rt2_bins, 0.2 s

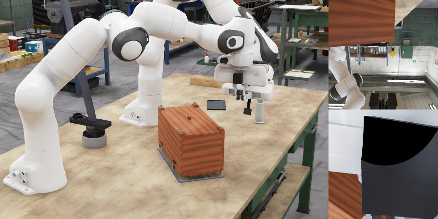R 546 211 246, 0 0 -100, 99 10 0, 6. L 546 225 221, -4 -99 -15, 100 -4 0, 10. Camera 1131 -1455 757, -46 83 -32, 88 48 -1

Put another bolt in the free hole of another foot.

0 128 128 128 128 128 128 255 128 129 128 128 128 128 224
